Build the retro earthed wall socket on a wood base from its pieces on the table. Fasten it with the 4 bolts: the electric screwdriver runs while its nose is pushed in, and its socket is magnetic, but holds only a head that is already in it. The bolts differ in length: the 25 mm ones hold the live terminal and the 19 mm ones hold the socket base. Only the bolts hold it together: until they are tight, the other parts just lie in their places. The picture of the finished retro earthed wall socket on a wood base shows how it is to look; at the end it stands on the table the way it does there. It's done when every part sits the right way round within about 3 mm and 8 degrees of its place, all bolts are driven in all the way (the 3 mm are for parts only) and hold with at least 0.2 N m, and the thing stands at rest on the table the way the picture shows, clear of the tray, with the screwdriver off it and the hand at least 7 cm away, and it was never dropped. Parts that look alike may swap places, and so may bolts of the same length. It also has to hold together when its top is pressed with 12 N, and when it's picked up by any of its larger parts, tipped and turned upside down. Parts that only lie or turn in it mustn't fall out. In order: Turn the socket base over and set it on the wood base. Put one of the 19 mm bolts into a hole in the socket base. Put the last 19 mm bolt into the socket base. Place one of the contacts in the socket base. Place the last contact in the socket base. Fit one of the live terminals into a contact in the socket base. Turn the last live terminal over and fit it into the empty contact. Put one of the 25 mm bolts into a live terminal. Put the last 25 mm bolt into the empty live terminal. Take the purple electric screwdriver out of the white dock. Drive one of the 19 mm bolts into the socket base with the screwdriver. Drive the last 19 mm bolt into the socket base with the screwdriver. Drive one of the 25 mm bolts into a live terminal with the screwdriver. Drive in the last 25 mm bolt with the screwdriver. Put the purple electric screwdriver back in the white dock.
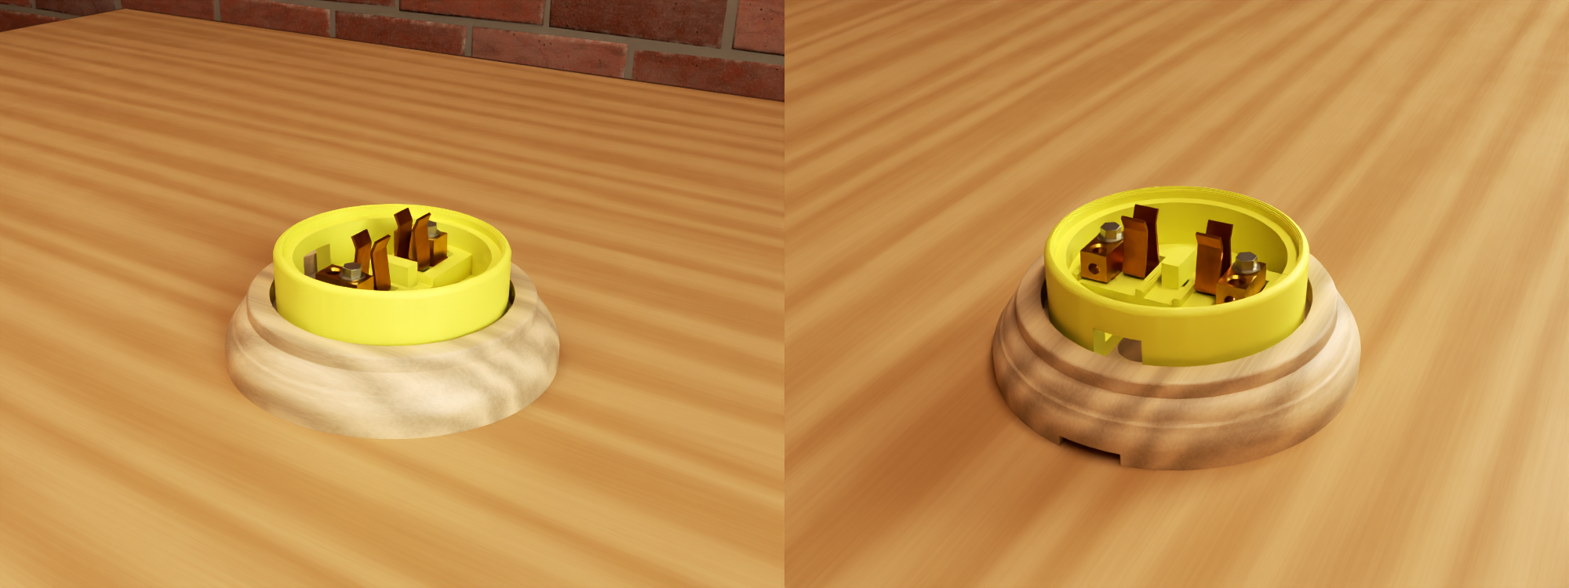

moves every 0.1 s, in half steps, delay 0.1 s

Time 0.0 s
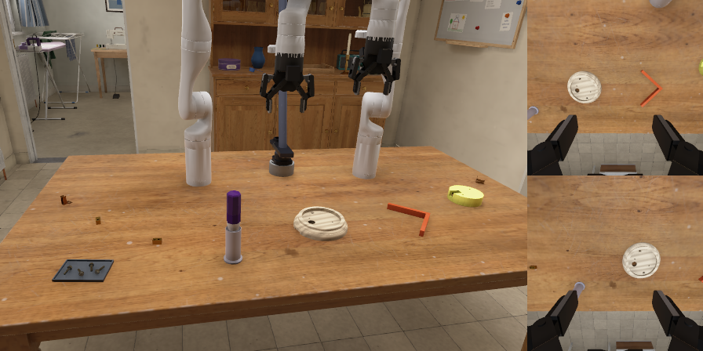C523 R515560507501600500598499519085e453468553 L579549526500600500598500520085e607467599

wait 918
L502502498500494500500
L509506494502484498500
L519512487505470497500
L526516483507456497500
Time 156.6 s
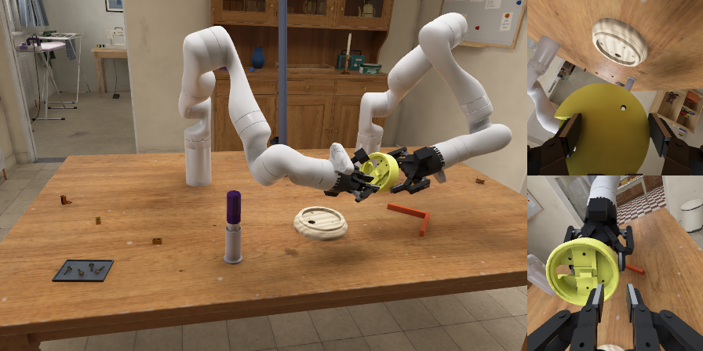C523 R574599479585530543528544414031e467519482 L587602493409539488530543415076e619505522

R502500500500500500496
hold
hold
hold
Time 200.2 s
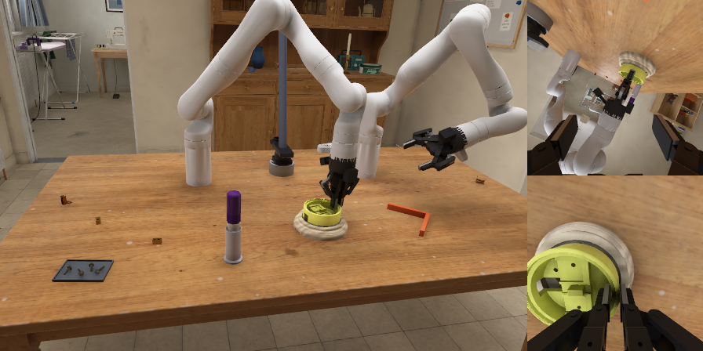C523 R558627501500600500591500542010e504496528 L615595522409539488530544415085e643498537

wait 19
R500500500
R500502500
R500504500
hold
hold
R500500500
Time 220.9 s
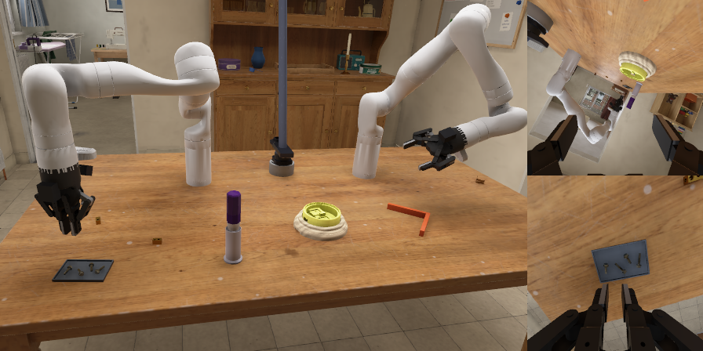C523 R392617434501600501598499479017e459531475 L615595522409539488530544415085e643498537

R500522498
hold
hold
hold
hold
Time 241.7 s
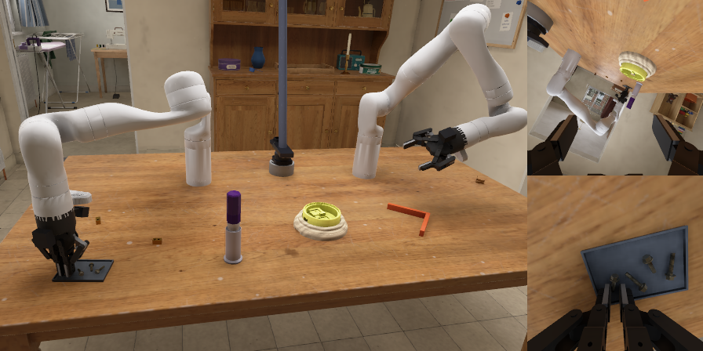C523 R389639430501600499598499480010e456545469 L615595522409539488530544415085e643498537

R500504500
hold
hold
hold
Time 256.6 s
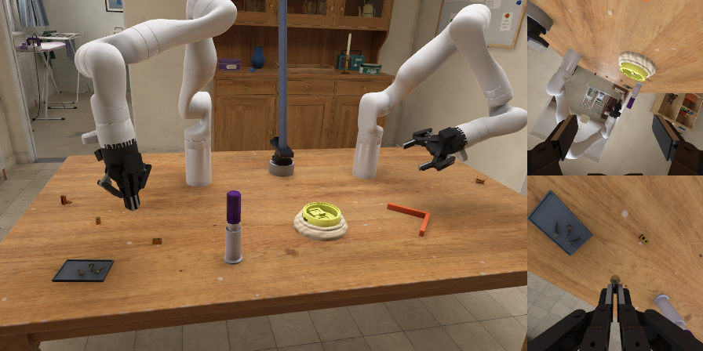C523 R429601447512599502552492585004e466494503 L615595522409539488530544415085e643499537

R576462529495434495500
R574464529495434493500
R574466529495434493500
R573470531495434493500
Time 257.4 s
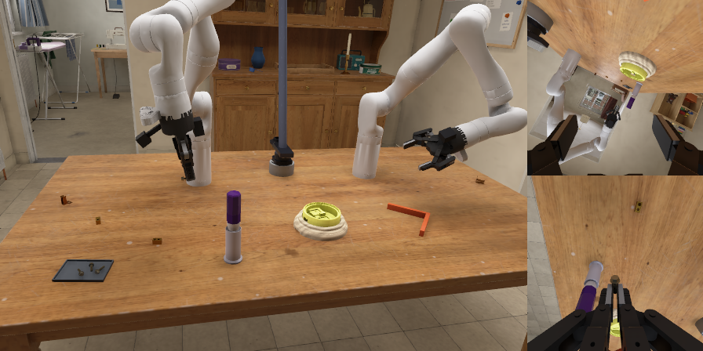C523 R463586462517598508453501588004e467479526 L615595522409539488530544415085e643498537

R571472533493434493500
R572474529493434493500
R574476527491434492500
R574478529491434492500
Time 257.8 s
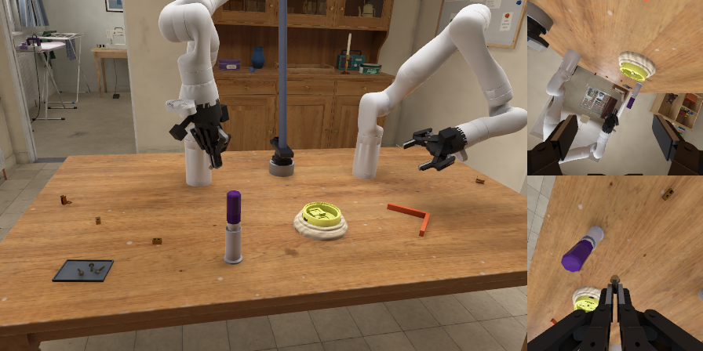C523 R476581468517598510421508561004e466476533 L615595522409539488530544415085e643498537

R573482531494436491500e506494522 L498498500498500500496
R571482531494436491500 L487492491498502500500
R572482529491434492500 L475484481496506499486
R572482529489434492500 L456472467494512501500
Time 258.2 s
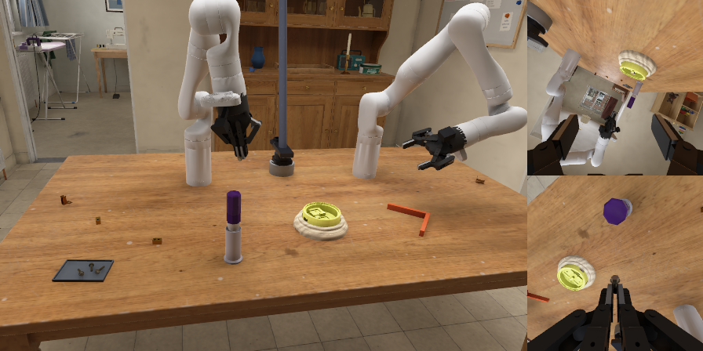C523 R491577474517598513402515516004e466474537 L613593520409539490528542414070e641497537

R569482530492436490500 L440462455490516500489
R569482532492436490500 L427456447488520500500
R571484533492436490500 L424454444487520502490
R571486531491436492500 L421452445487520504500
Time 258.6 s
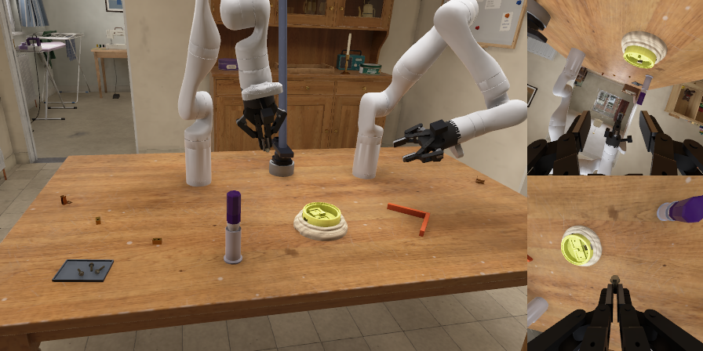C523 R506573481517597515408521468004e467474540 L598584509408539499516536408046e629493537

R571490531491434492500 L419450445485520503490
R571492531490434490500 L419450445485520505500
R569496530490436490500 L419452445486520507490
R567498530490436490500 L422454444488520508500e480508488
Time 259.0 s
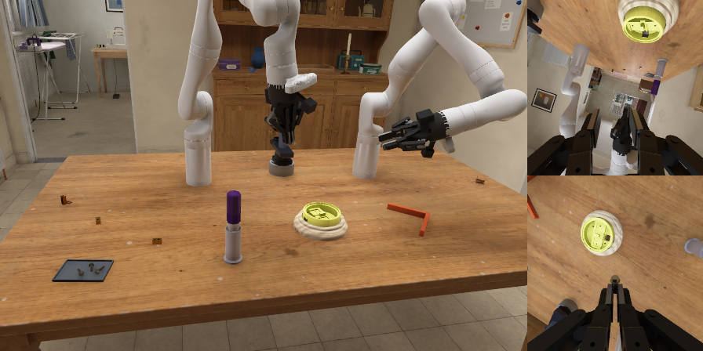C523 R520572487516597516435522428004e469474540 L581574498407536510500526404023e620491536

R566502529490436490500 L421456445488520508497
R562502529492440490500 L422470460490516508500
R556504527493446493500 L418490480493510507500
R539504518493462495500e520506500 L421510496495504503500
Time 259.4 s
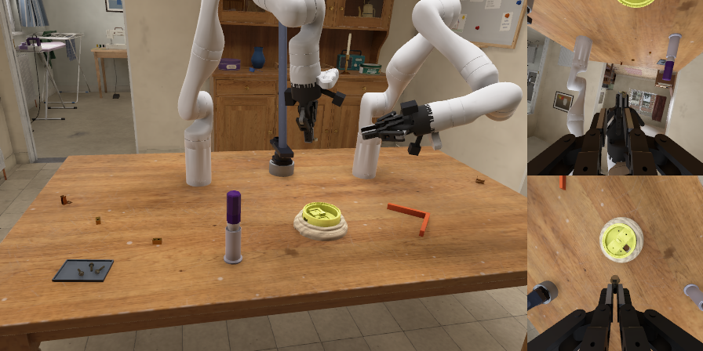C523 R533572493515598516473520406004e473476539 L564568489408533519487519403020e615494532

R528502512495476495500 L425516509
R513502507498488498500 L444518513
L461512513
L483508505500498500500
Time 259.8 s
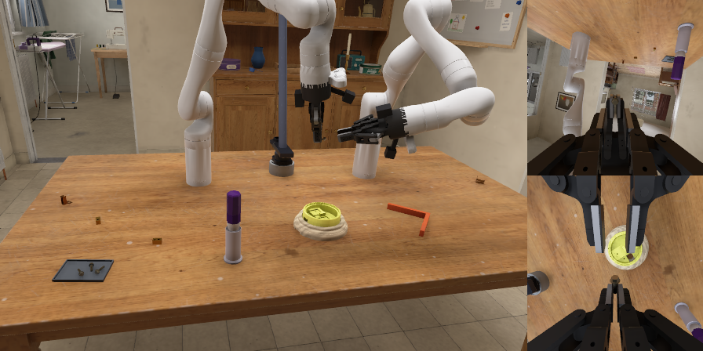C523 R537573495515598516485518403004e475476539 L551571492407532520486518403020e609493533

hold
R500498498500500500500
hold
R500500500
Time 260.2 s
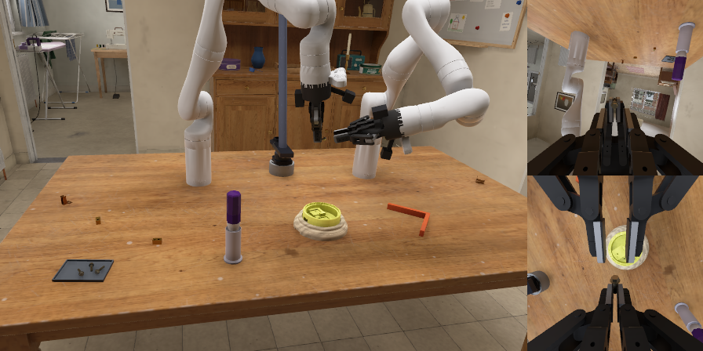C523 R537572495515598516485518403004e475476539 L551571491407532519486519403020e609493533

hold
hold
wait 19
L491504502
L483510505500500502500
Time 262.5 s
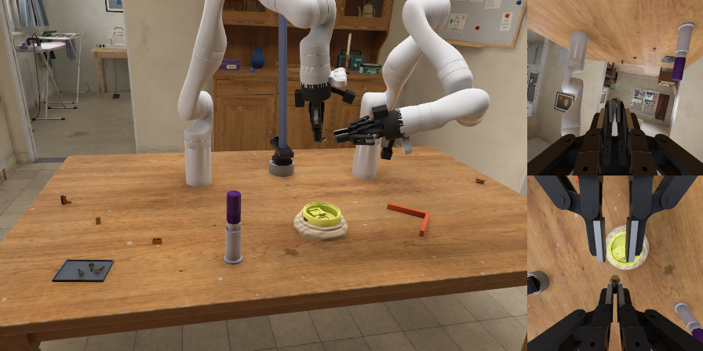C523 R537572495515598516485518403004e475476539 L551571491407532519486518403020e609493533

L476512507
L478512506
L481506504
L487506504
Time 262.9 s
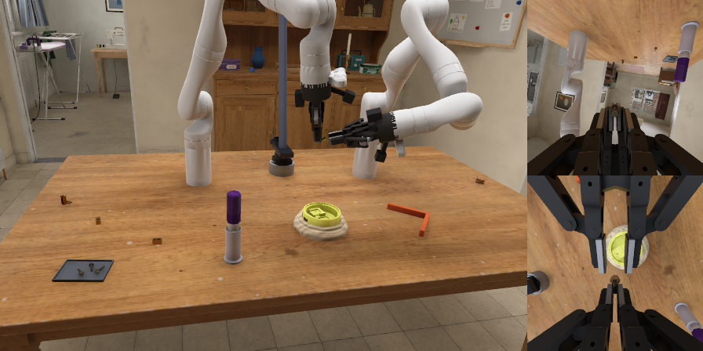C523 R537572495515598516485518403004e475476539 L546573493407531519486518403020e607493532

L494504501
L496502501
hold
hold
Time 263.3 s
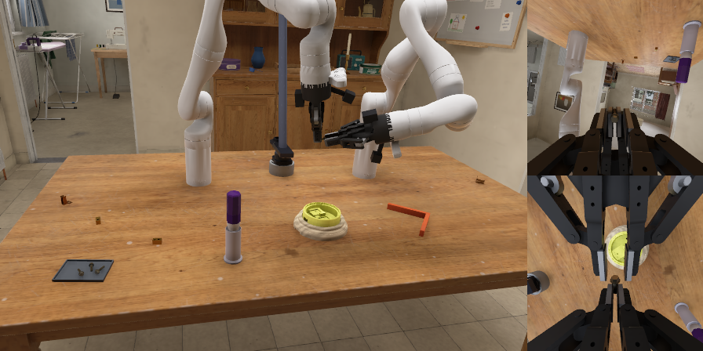C523 R537572495515598516485518403004e475476539 L545574493407531519486518403020e607493532

L500500500
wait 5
L498500500
hold
hold
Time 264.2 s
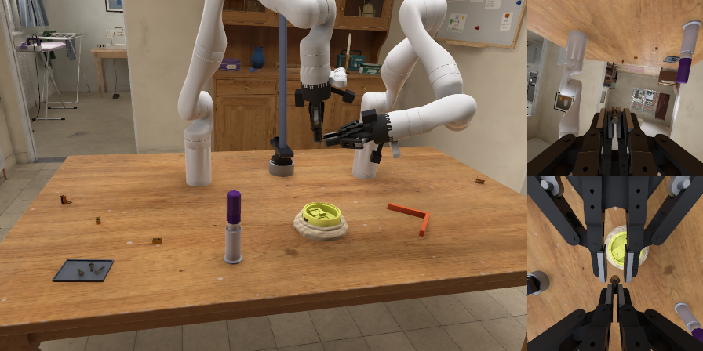C523 R537572495515598516485518403004e475476539 L545574493407531519486518403020e607493532

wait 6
L502500500
hold
hold
hold
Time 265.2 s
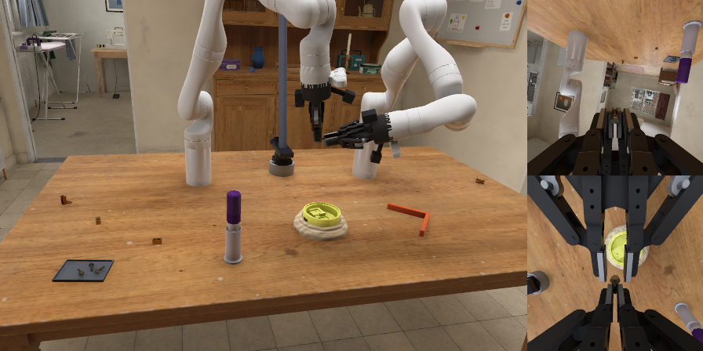C523 R537572495515598516485518403004e475476539 L545574493407531519486518403020e607493532

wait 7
L500500500500500500480
hold
hold
hold
hold
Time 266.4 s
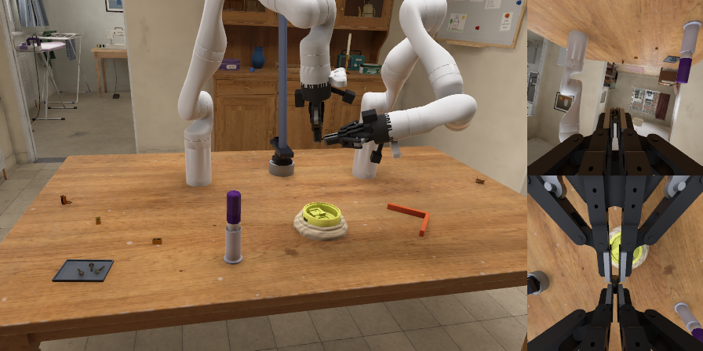C523 R537573495515598516485518403004e475476539 L545574493407531519486518403008e607493532

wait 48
R500500500500500500509
hold
hold
hold
hold
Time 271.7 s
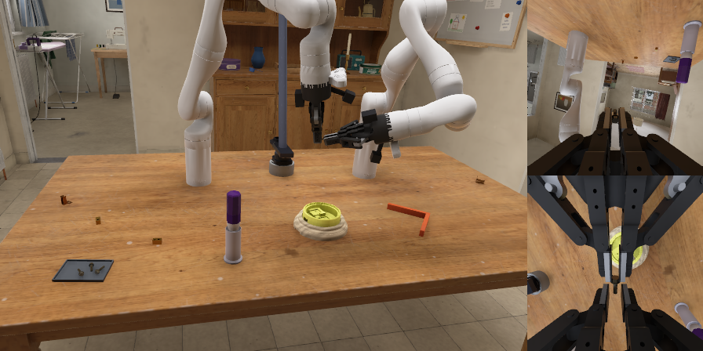C523 R537572495515598516485518403015e475476539 L545574493407531519486518403008e607493532

R498490498
R497474495
R492460490500502500500 L500506500499502496500
R484454487502508502500 L500516502496502487500
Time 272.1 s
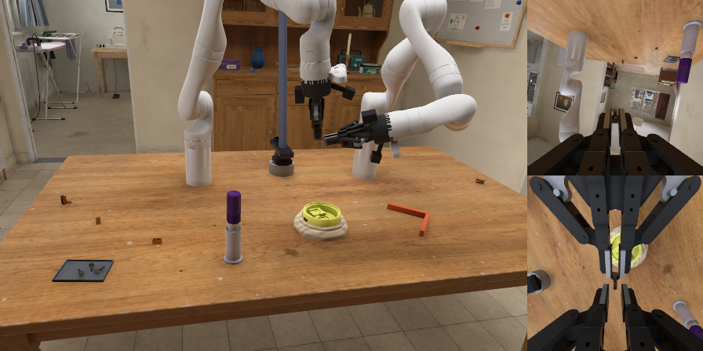C523 R536568494515598516485518403015e474476539 L545575493407533520486518403008e606493532

R467470481504522503500 L493532503491504474500
R449498478507540505500 L489548504486506458500
R432524472511558508500 L486560507484508448500
R423532466513568509500 L490564508481508443500
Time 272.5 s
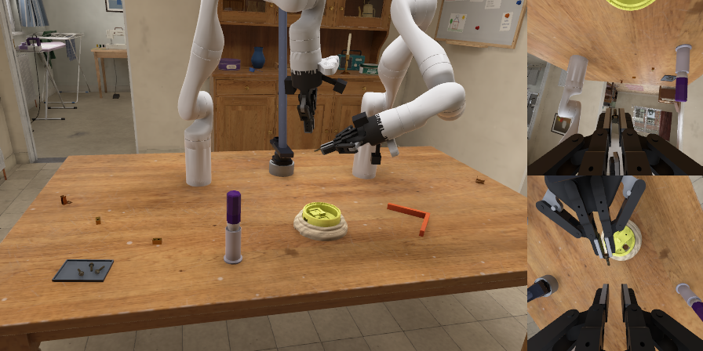C523 R527566490515597517459521411015e471475540 L543584494420557520486514402008e598488539

R416532463512572511500 L490568510479510441500
R417532465514572511500 L490570508480510439500
R419530467512570511500 L490570508480510437500
R419530467510570510500 L493568507478508438500
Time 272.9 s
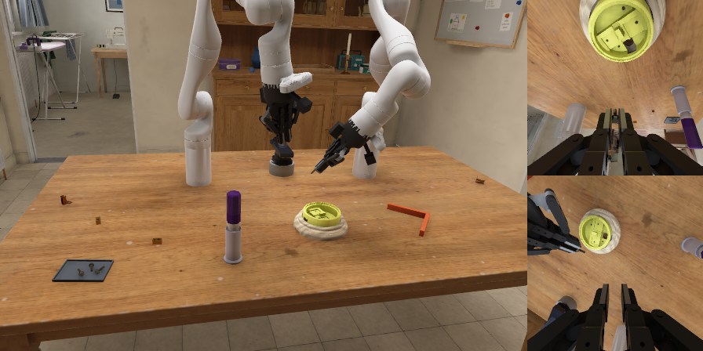C523 R509573482517597517419524447015e467474538 L541599496452586515483507402008e582484549

R420532470510572510500 L492566509478510438500
R418534469512572511500 L494566509478510438500e384518552
R419534467512572511500 L493570507482508449500
R418534469510570512500e504508482 L493576503487504465500
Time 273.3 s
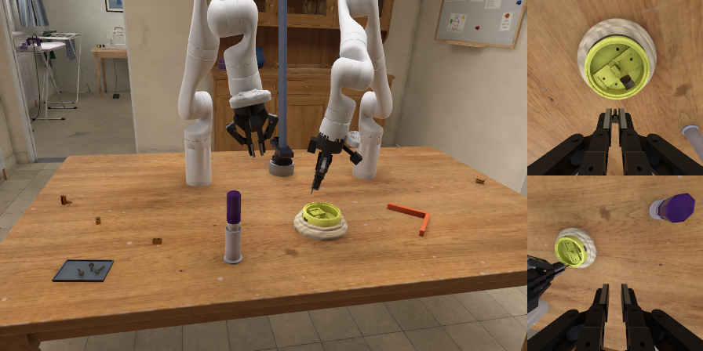C523 R492580475519597517402519498015e466475535 L540613498490599503478501402008e561487558

R416534469510572512500 L498568502492502480500
R417532467510572512500 L498550502498502491500
R415532467510572512500 L500526500
R417534467508570510500 L498514500
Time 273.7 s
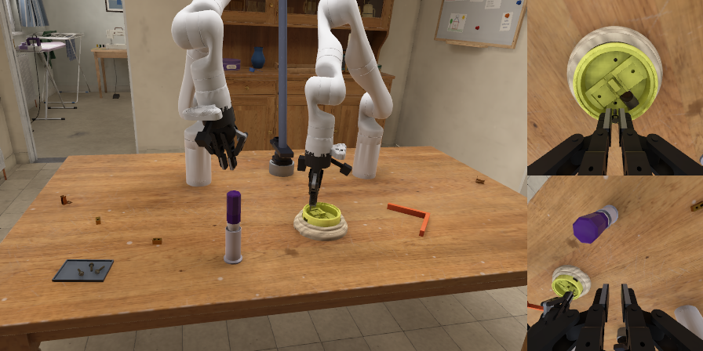C523 R475587468518597514413509549015e466478529 L539624498500600500477500403008e553493557

R413532464508572510500
R415532465508572510500
R415530465508572512500e507526455
R415534467508572512500 L500500500
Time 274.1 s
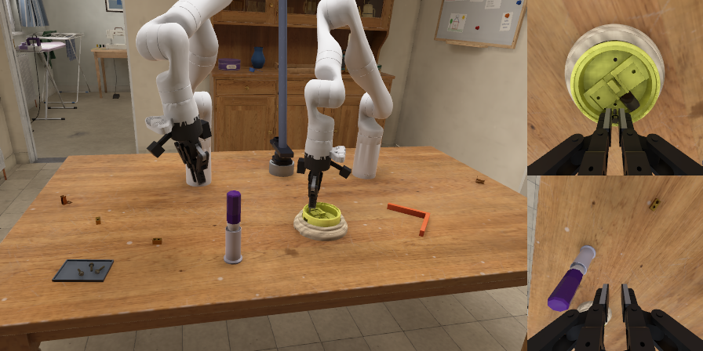C523 R455594460517598510456498590015e466482520 L539624497499600500477500403008e553493557

R417534465506572511500
R418534463504572511500
R418534463504572511500
R417534467504572511500
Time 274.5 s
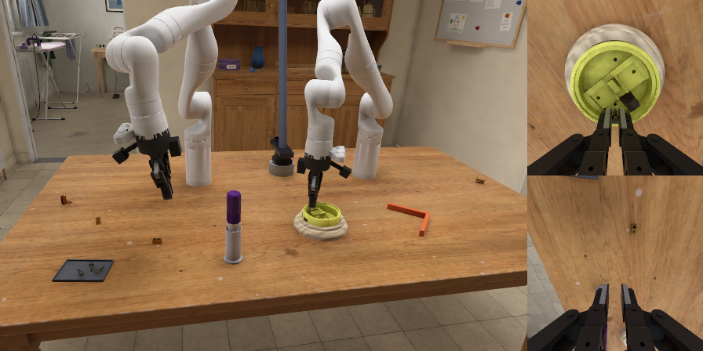C523 R439601453514599506501493600015e466489509 L539625497499600500477500403008e553493557

R417536467504572509500
R415536467504572511500e495550442
R413536466502570511500
R421532466500566510500e497556444
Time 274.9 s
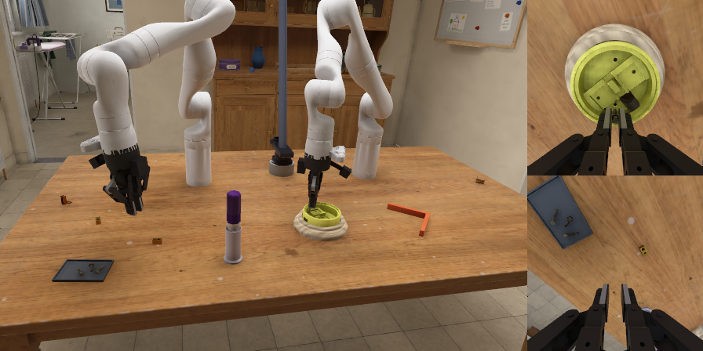C523 R422608446510599503552492585015e464499497 L539625498499600500477500403008e553493557

R421530468500566510500 L500500498
R425528469500564510500
R426532471500560510500e485558452
R444546476500548508500
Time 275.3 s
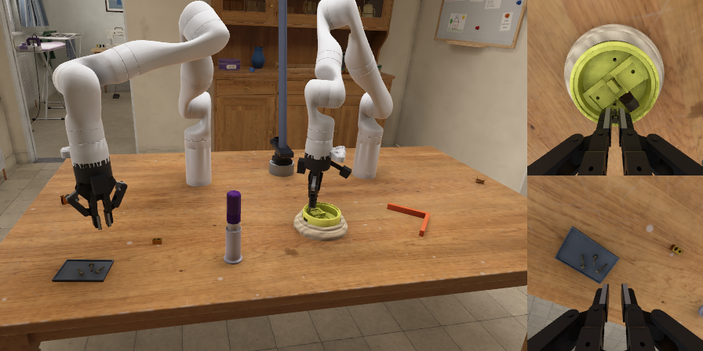C523 R405614439503600501585497552015e462511486 L539625497499600500477500403008e553493556

R461556482499534506500
R478548489497518504500
R493532496
R502516500500500500500
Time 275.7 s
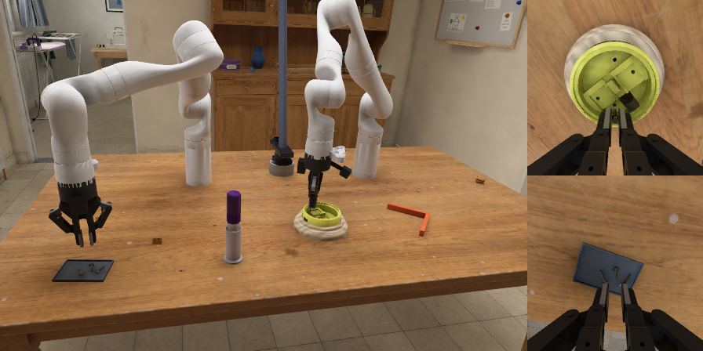C523 R400624437501600500593499537015e460519481 L539625497499600500477500403008e553493556

hold
hold
hold
hold
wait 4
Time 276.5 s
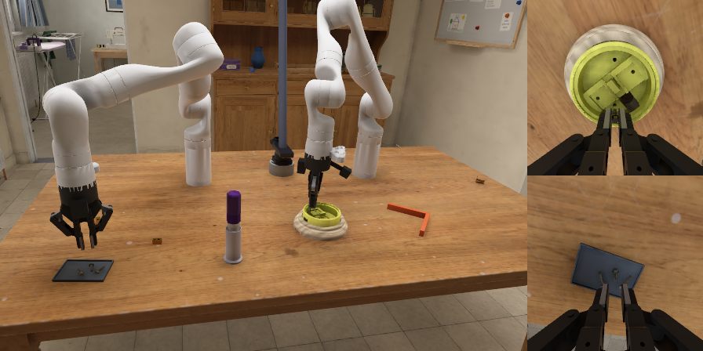C523 R400625437501600500593499537015e460519481 L539625497499600500477500403008e553493556

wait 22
L500502500
L502506500
L502510502
L502512500
L500512500
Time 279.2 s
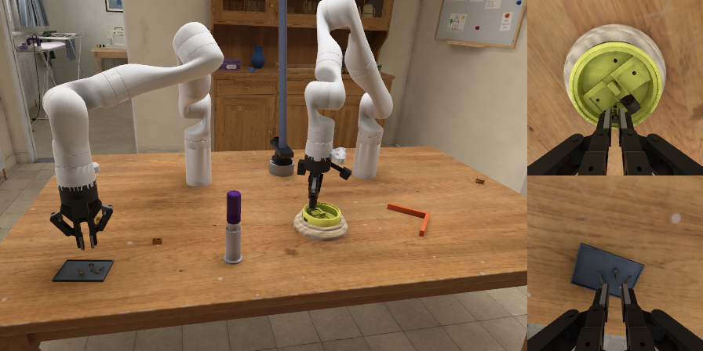C523 R400625437501600500593499537015e460519481 L539626497499600500477500403008e552494556

L502510500
L500506500
hold
L500502500
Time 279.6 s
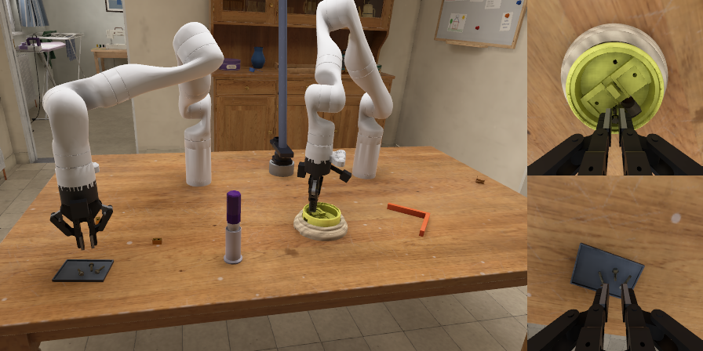C523 R400625437501600500593499537015e460519481 L539628497499600500477500403008e552495555

hold
L500502502
hold
L500502500
L500502500
L500502500
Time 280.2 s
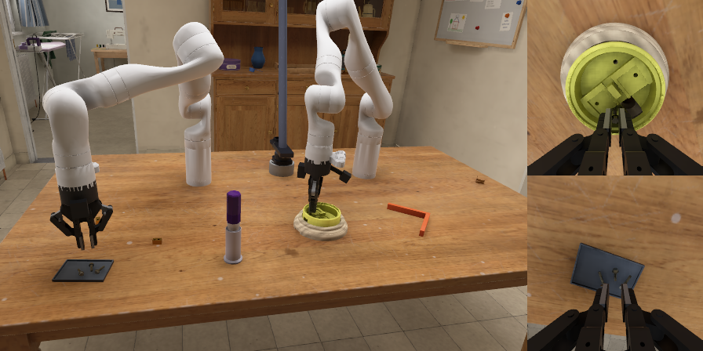C523 R400625437501600500593499537015e460519481 L539628497499600500477500403008e552495555

L500504500
hold
L500504502
L500502500
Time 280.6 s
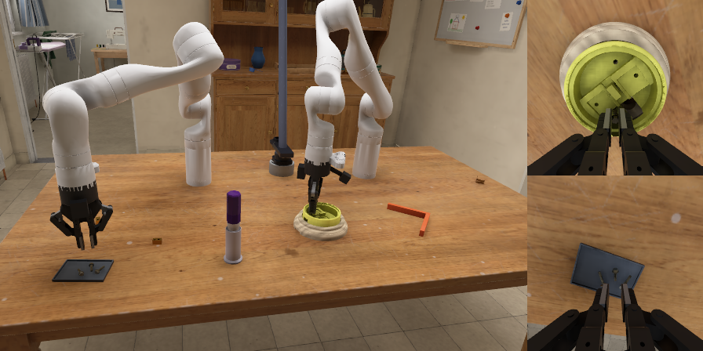C523 R400625437501600500593499537015e460519481 L539629497499600500477500403008e552495555

hold
hold
L500500500
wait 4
L500502500
hold
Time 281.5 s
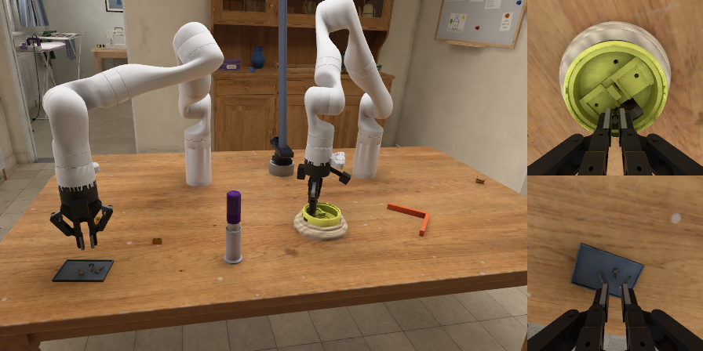C523 R400625437501600500593499537015e460519481 L539629497499600500477500403008e551495555

L500504500
hold
L500502500
hold
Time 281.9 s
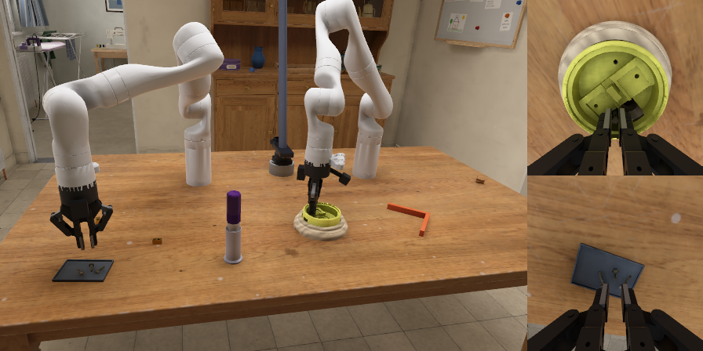C523 R400625437501600500593499537015e460519481 L539630497499600500477500403008e551496554

L500502500
hold
hold
L500502500
hold
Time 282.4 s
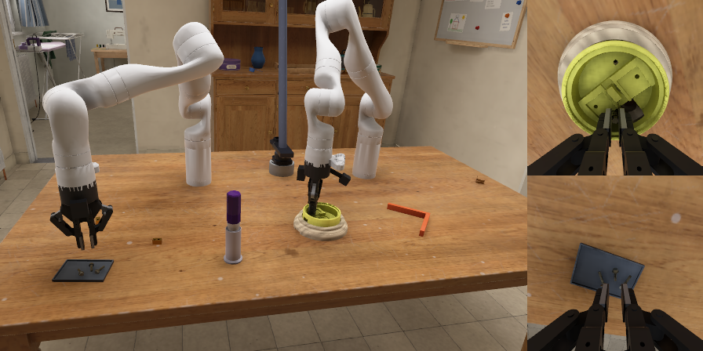C523 R400625437501600500593499537015e460519481 L539630497499600500477500403008e551496554

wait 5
L500500500500500500514
L500500500500500500506
hold
hold
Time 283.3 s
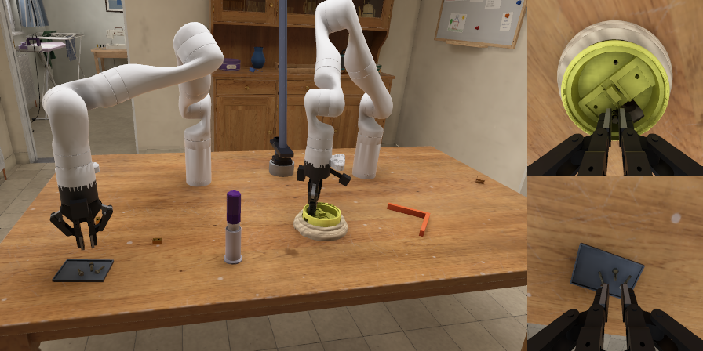C523 R400625437501600500593499537015e460519481 L539630498500600500477500403020e551496554

hold
hold
hold
L500486500
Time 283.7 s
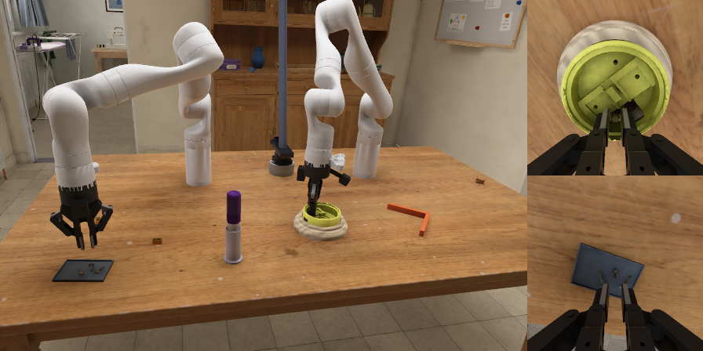C523 R400625437501600500593499537015e460519481 L539630497499600500477500403014e551496554

L500470500
L498448498
L500440502
L500444500
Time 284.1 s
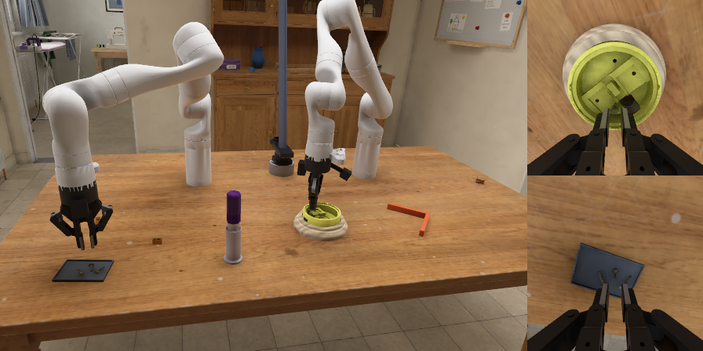C523 R400625437501600500593499537015e460519481 L539623498499600500477500403014e554491558

L502460500
L502478500
hold
hold
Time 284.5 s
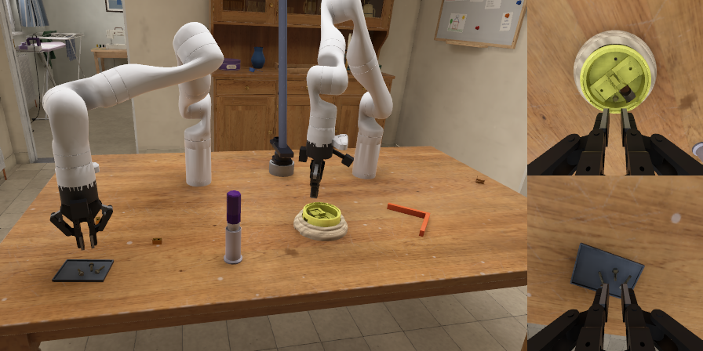C523 R400625437501600500593499537015e460519481 L539615498499600500477500403014e556489560

hold
hold
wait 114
R500508500
R500522500
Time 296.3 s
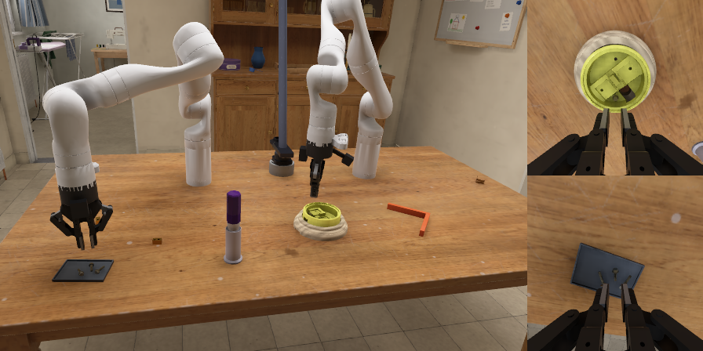C523 R400626437501600500593499538015e460519481 L539615498499600500477500403014e556489560

R500536500
R500544500
R500544500
R502536500
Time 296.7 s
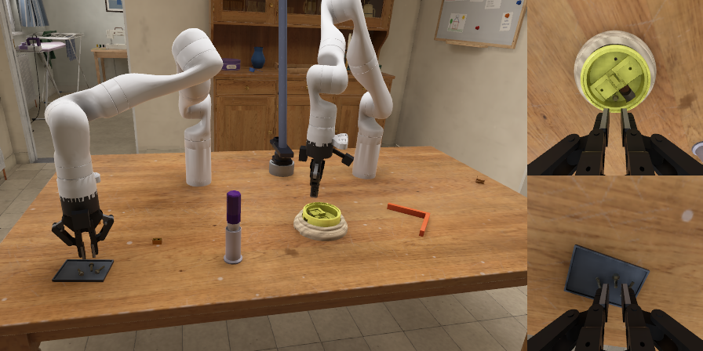C523 R400634437501600501593499537015e460523478 L539615498499600500477500403014e556489560

R500522498
R500516500
R500514500
R500508500
